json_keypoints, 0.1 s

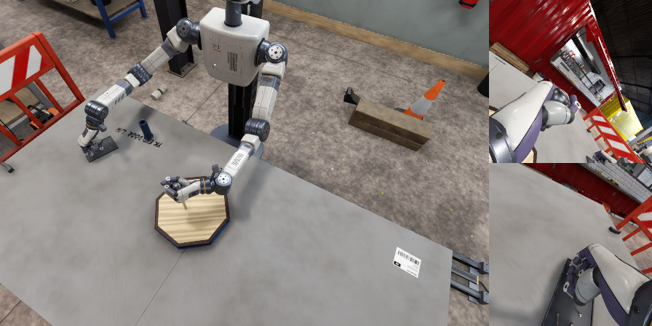R 690 -439 24, 8 15 -99, 87 -49 0, 0, tips 18 38 106, 20 51 108, 7 45 63, -10 43 56, -22 42 51. L 772 40 232, 0 -100 5, -99 0 -15, 0, tips 37 -64 103, 20 -35 72, 6 -33 72, -9 -29 69, -21 -28 67. Base. Camera 1071 446 1048, -51 -17 -84, -38 92 5
{"right": {"points": [679.8, -456.1, 142.0, 680.9, -433.7, 23.7, 698.4, -443.5, 23.7], "thumb": [17.9, 38.3, 106.2], "index": [20.0, 50.6, 108.0], "middle": [6.6, 44.8, 62.7], "ring": [-9.8, 42.9, 55.7], "little": [-21.7, 41.6, 50.8]}, "left": {"points": [772.1, 160.0, 226.1, 762.0, 40.1, 230.2, 781.7, 40.2, 233.3], "thumb": [36.7, -64.2, 102.8], "index": [19.6, -34.7, 72.4], "middle": [5.5, -33.3, 72.2], "ring": [-8.7, -28.6, 68.9], "little": [-20.8, -27.8, 67.0]}, "base": [0.0, 0.0, 0.000]}

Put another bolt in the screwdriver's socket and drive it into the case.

{"right": {"points": [678.8, -441.8, 158.0, 676.2, -419.3, 39.7, 695.1, -426.0, 39.7], "thumb": [18.6, 42.6, 103.9], "index": [20.4, 46.3, 105.6], "middle": [6.6, 44.9, 62.6], "ring": [-9.9, 43.1, 55.3], "little": [-21.3, 41.6, 50.8]}, "left": {"points": [772.2, 160.0, 220.1, 762.0, 40.1, 224.1, 781.8, 40.2, 227.2], "thumb": [34.1, -74.3, 96.6], "index": [20.6, -42.7, 54.5], "middle": [5.3, -43.5, 53.5], "ring": [-10.3, -39.6, 49.9], "little": [-22.4, -40.8, 46.0]}, "base": [0.0, -0.1, 0.000]}
